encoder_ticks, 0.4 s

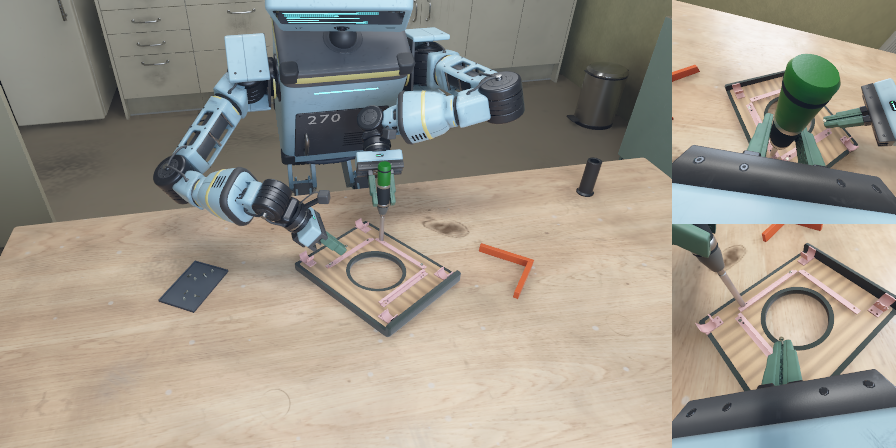R joints 84 40 -56 102 90 -66 134, 527 -87 73, 7 70 -71, 99 1 11, 2. L joints 129 17 -108 134 -147 98 -64, 464 32 151, 83 -7 -56, -9 -100 0, 31. Torso joints 349. Base. Camera 1480 -264 876, -79 14 -60, 18 98 -1
3000,2504,1411,3203,3069,1302,3571,2,3514,2243,824,3577,379,3164,1315,31,349,0,0,2048

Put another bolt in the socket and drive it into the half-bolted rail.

2969,2471,1401,3172,3045,1339,3641,0,3509,2244,817,3574,372,3158,1316,0,349,0,0,2048
